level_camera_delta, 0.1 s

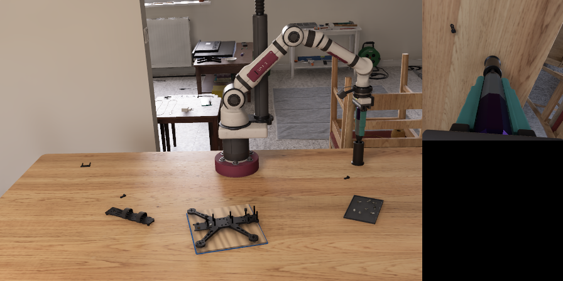R 516 695 1688, 0 100 0, -10 0 99, 28. Camera 830, -2 38 92, 100 6 0

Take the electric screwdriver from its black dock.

R501469500500500500472
